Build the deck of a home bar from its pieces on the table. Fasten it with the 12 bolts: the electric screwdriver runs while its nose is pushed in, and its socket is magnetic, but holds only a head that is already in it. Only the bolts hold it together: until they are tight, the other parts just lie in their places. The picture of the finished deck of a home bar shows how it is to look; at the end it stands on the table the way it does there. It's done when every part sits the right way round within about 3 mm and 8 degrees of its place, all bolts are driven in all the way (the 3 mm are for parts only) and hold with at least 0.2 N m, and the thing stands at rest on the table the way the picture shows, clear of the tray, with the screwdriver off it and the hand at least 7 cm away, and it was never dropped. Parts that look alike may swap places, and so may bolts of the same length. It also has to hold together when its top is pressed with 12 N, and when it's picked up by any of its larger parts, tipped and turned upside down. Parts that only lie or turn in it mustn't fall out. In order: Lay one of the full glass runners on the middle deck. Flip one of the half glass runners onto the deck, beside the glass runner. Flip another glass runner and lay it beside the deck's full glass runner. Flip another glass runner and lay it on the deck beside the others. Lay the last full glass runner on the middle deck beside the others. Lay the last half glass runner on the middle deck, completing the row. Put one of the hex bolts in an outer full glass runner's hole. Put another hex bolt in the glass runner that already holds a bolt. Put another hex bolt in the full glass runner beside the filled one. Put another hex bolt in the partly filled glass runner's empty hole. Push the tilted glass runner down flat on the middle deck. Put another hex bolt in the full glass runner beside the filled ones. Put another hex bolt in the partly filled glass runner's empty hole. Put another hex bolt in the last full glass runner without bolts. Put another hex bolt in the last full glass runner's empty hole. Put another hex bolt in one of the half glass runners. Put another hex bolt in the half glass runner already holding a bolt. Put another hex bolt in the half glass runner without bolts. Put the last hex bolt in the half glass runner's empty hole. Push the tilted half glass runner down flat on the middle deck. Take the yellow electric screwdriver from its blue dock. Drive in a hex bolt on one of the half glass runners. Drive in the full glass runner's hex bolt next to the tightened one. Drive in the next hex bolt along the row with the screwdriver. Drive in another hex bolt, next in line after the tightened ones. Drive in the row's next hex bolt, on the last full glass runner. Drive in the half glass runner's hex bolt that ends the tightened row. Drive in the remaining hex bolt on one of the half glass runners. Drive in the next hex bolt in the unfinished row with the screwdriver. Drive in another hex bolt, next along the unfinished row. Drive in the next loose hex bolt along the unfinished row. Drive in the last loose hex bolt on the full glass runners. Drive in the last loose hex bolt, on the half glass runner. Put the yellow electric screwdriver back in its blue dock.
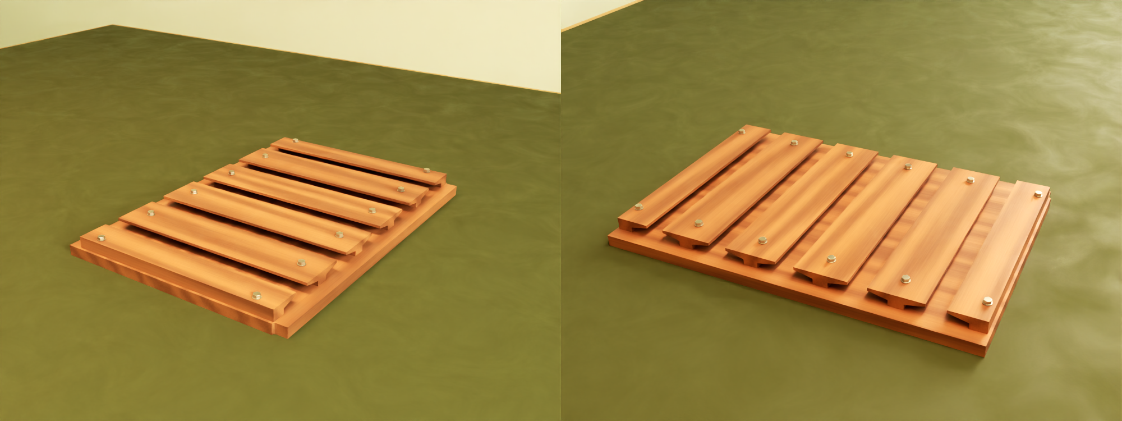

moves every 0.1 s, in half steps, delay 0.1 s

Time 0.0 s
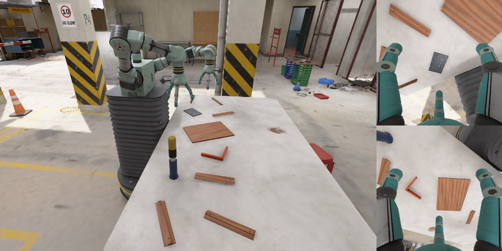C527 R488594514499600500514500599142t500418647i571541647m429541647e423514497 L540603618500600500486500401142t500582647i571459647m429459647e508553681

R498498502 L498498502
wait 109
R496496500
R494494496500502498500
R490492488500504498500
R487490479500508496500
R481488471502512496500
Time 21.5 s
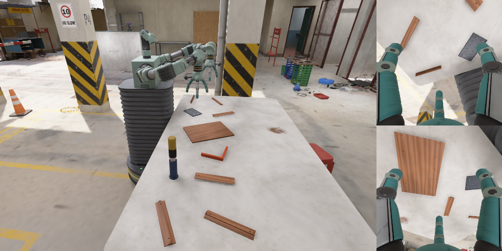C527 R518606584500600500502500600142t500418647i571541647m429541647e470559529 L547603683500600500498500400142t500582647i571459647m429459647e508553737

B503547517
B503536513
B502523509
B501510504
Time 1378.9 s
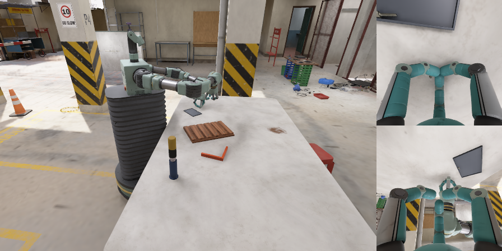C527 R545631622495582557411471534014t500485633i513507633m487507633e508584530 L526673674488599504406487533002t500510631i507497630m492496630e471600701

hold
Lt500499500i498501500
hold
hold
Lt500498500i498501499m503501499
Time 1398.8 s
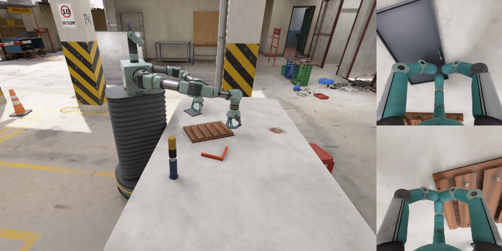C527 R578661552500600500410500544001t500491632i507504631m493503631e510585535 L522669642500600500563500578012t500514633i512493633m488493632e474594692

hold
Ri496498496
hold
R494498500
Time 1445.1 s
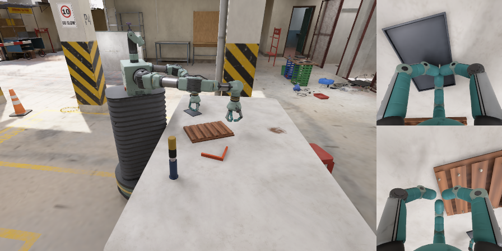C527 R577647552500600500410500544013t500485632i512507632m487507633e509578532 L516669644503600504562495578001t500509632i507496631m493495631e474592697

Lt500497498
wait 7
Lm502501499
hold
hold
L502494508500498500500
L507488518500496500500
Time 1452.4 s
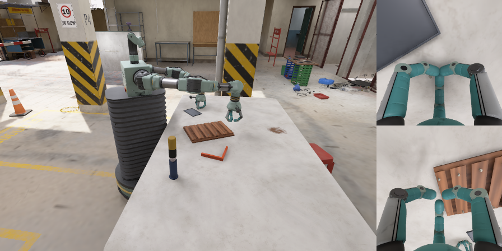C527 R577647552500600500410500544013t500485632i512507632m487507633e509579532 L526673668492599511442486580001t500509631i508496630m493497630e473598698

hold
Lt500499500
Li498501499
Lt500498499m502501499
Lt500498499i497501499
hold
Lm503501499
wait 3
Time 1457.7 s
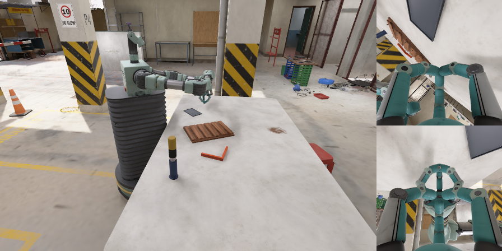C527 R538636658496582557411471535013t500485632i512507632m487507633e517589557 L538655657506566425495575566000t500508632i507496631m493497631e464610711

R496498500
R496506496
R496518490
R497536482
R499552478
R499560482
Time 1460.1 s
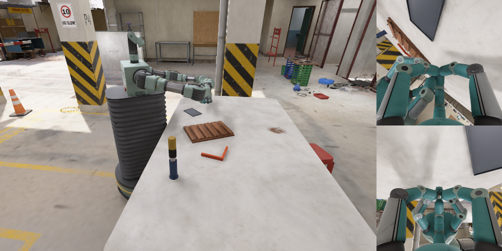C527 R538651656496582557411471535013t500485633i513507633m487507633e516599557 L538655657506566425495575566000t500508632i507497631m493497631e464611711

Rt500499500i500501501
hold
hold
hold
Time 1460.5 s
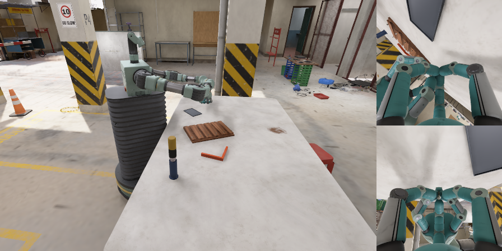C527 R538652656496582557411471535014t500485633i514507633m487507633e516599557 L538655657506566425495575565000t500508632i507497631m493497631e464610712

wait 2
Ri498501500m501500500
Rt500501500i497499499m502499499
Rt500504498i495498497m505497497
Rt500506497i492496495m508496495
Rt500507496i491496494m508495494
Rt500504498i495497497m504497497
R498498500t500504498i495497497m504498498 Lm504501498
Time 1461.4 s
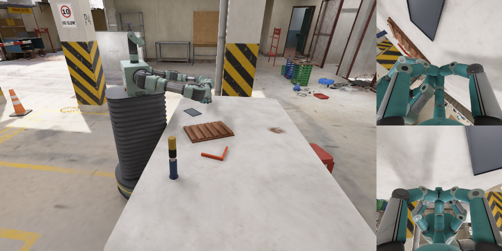C527 R538652656496582557411471535003t500489631i508505630m493504629e516599557 L538655657506566425496575565000t500508632i507497631m493497631e464610711

Rt500504498m504498499
Rt500505498i496496498
Rt500503499i497497499m502499500
Rt500500501i499498500m500499500 Li496501498
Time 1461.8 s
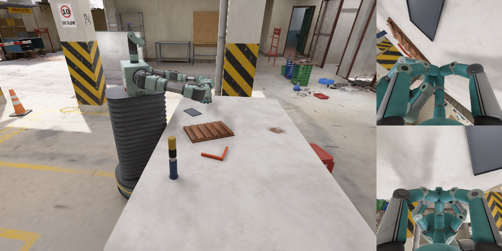C527 R538652656496582557411471535000t500491630i507505630m495503630e516599557 L538655657506566425495575566000t500508632i507497631m493497631e464611711

hold
hold
Rt500502500i498498499m501499499
hold
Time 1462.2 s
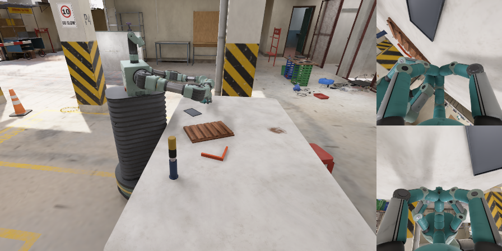C527 R538652656496582557411471535001t500490631i508504631m494503630e516599557 L538655657506566425495575566000t500508632i507497631m493497631e464611711

hold
hold
Ri497497498
hold
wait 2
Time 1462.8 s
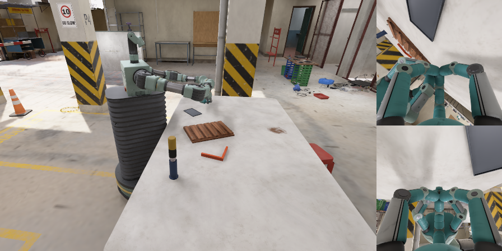C527 R538652656496582557411471535000t500491631i507504631m494503630e516599557 L538655657506566425495575566000t500508632i507497632m493497632e464611711

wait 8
Rm501500500 Li496502497
hold
hold
Rm501499499
hold
hold
hold
hold
Ri498496498
hold
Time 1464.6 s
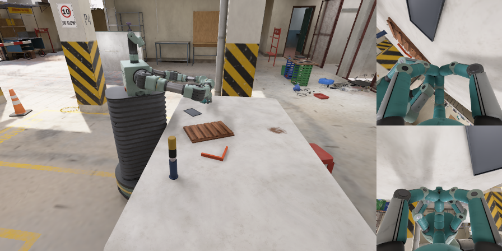C527 R538652656496582557411471535000t500491631i507504631m494503630e516599557 L538655657506566425495575566000t500508632i507497631m493497632e464611711

hold
Rt500501500
hold
hold
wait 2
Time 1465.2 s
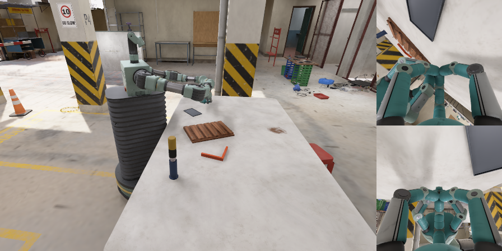C527 R538652656496582557411471535000t500491631i507504631m494503630e516599557 L538655657506566425495575566000t500508632i507497631m493497632e464611711

hold
hold
Ri497496497
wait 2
Lm503501498
hold
Lm504501498
Lt500498499i497501498m502501499
Lt500499500i499500500m501500500
Lt500501500i501499500m499499500
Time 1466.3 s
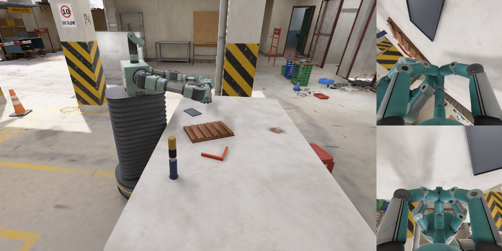C527 R538652656496582557411471535000t500490631i507504631m494503630e516599557 L538655657506566425495575566000t500509632i507497632m493497632e464611711

Lt500503500i502499500m498499500
hold
Lt500501500
Li501499500m499499500
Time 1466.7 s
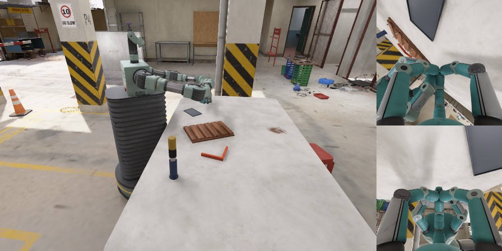C527 R538652656496582557411471535000t500490631i507504631m494503630e516599557 L538655657506566425496575565004t500511632i509496632m492497632e464610711

L496498502
L496500504t500502500i503497500m497497500
L496502506m497497500
R498494500 L494504506i502498500m498498500
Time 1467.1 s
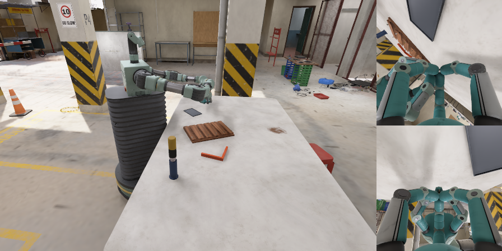C527 R538652656496582557411471535000t500490631i508504631m494503630e516599557 L538655657506566425496575565006t500511632i510496631m491496631e464610711

R498492498 L496506508
R498488494 L496504510i500500501m499500501
R498484490 L495498516t500501500
R498482488 L493492522m499499501
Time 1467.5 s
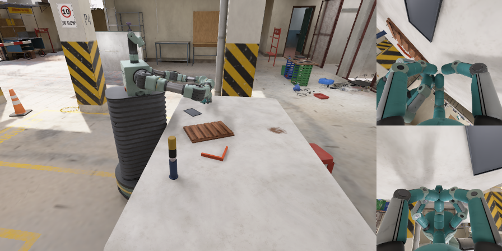C527 R538651656496582557411471535000t500490631i508504631m494503630e516599556 L538656658506566425495575566011t500513632i512494632m489494632e464611711

R498482490 L485486529504500500500i500499500
R498486492 L473484535506500500500
R500488490498498500500 L454482544512500502500
R503490486496500500500 L438478560518500503500
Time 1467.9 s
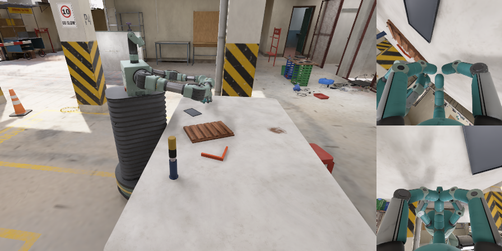C527 R538649654496582557411471535000t500490631i508504631m494503630e516597555 L537655662506567426495575566012t500514632i512493632m488493632e463610714

R505492480494500500500 L421470577524500503500
R507494472492500500500 L409464589528500501500
R509494464492500500500 L400462594530500503500e428466599
R514496458490500498500 L396460594532500503500
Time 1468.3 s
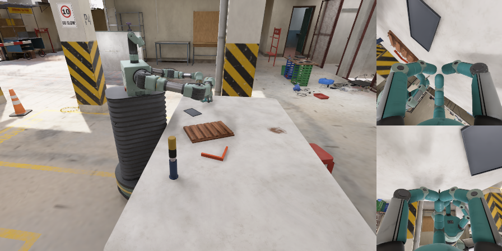C527 R539648652495583555411472535000t500490632i508504631m494503630e516596554 L527652672506574433494567574012t500514632i512493632m488493632e454607728

R516498451488500500500 L394460594532500503500
R520498447486500497500 L396458594532502503500
R522498439482500499500 L396460596532502503500
R525500433482500497500e499470486 L396460596532502503500
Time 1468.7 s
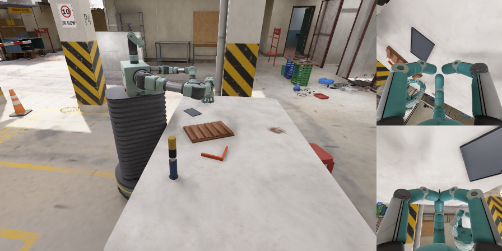C527 R542648645496586550411474537000t500490632i508504631m494503630e515594551 L511646687505584447494554584012t500514632i512493632m488493632e442601743

R527500429480500499500 L396460598532500503500
R529500425478500497500 L398460596532500503500
R529504423478500499500 L398462594532500505500
R531504423478500497500 L398464592532500505500
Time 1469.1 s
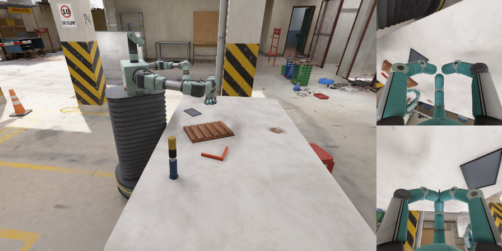C527 R546649634497591542410479539000t500490632i508504631m494503630e515589547 L496641702504592461493539592012t500514632i512493632m488493632e429591753

R533504423478500499500 L398464594534500505500
R533504423478500497500 L396464598534500503500
R533504421478500499500 L398466598532500503500
R529506423478500497500 L400468594532500503500
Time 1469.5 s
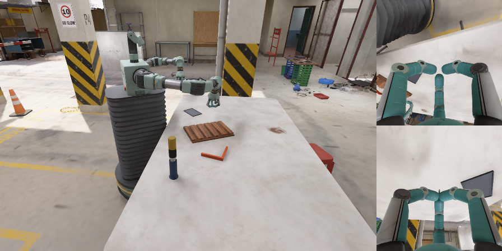C527 R551650622497595531410484541000t500490632i508504631m494503630e514586545 L481636717502597478492522597012t500514632i512493632m488493632e415583759

R529506423478500499500 L409470585528502503500
R531506425478500497500 L419474571526502503500
R531506425478500499500 L436480556520500503500
R533508427478500497500 L455486538514500503500
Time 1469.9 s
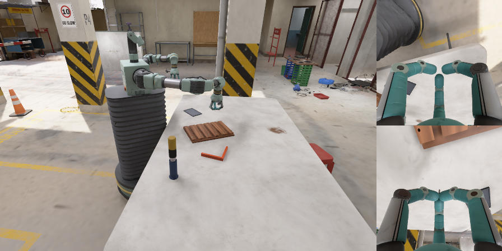C527 R556651611498598520410489542000t500490632i508504631m494503630e514583543 L467632731501600493493507599012t500514632i512493632m488493632e401578763

R531512433480500499500 L471492523
R526516437482500499500
R524518445484500497500
R520520451486500497500 L498496500502500500500
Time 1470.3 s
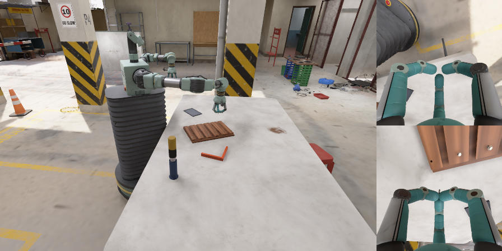C527 R561653600499600510410494543000t500490632i508504631m494503630e514582543 L461630737500600499493501600012t500514632i512493632m488493632e396577764

R516518457488500498500
R511518462490500500500
R509518470492500500500 L498498498
R507518478494500500500 L498498498
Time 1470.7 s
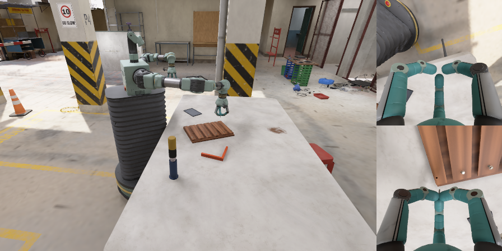C527 R564657593499600503410498544000t500490632i508504631m494503630e514582543 L461630737500600499493501600012t500514632i512493632m488493632e396577764

R505518486
R502518490496500498500
R500514494
R498510496
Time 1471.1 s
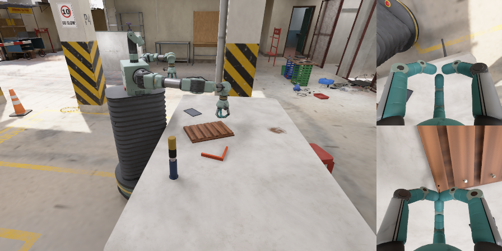C527 R565660590499600500410499544000t500490632i508504631m494503630e514583544 L461630737500600500493500600012t500514632i512493632m488493632e396577764

R498506498500500500500
hold
hold
hold
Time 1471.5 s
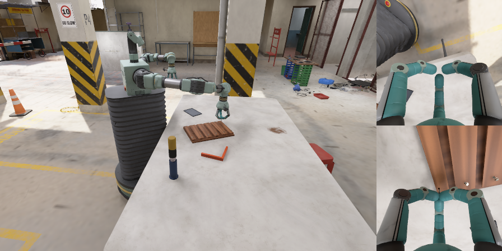C527 R565661589500600500410500544000t500490632i508504631m494503630e514584544 L461630737500600500493500600012t500514632i512493632m488493632e396577764

hold
Rt500501500
hold
hold
hold
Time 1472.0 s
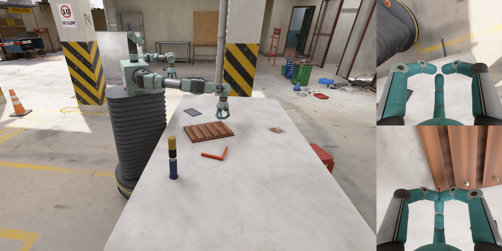C527 R565661589500600500410500544000t500490632i508504631m494503630e514584544 L461630737500600500493500600012t500514632i512493632m488493632e396577764

R498496500502500500500
R498496500506500498500
R498494500514500497500
R496494498520500495500
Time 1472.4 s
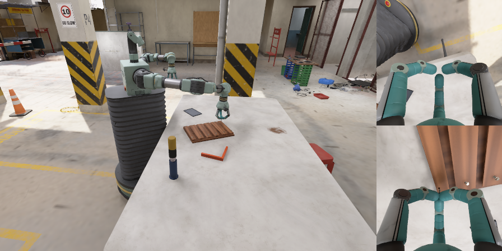C527 R565661590500600501410499543000t500490632i508504631m494503630e514585544 L461630737500600500493500600012t500514632i512493632m488493632e396577764

R496494498524500493500
R496494498522500493500
R498494498518500495500
hold
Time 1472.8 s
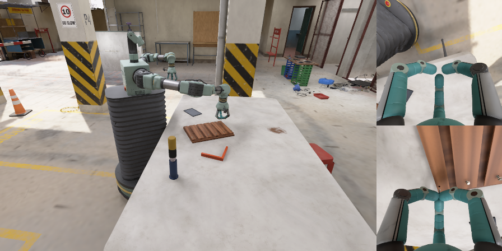C527 R565661590503599512410497543000t500490632i508504631m495503630e512586538 L461630737500600500493500600012t500514632i512493632m488493632e396577764

hold
hold
hold
hold
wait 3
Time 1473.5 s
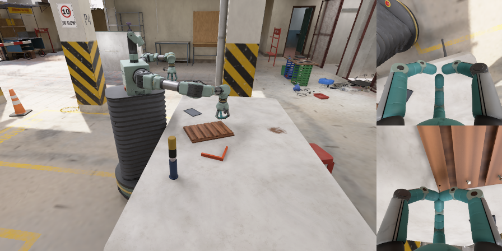C527 R565661590504599516410497543000t500490632i508504631m495503630e510587535 L461630737500600500493500600012t500514632i512493632m488493632e396577764

hold
R498500500
R498508502
R498516502
R498516502
R498512502
hold
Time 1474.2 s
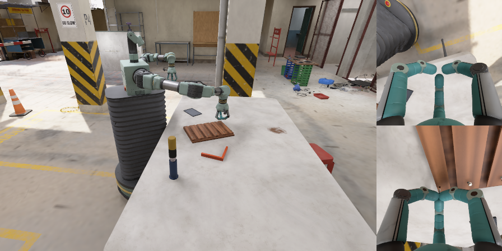C527 R565663590504599516410497543000t500490632i508504631m495503630e511588536 L461630737500600500493500600012t500514632i512493632m488493632e396577764

hold
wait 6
R498498500
R498502500
R498506498
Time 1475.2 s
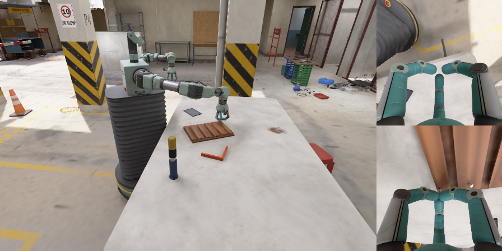C527 R565664590504599516410497543000t500490632i508504631m495503630e511589536 L461630737500600500493500600012t500514632i512493632m488493632e396577764

hold
Rt500502500i496497497
hold
hold
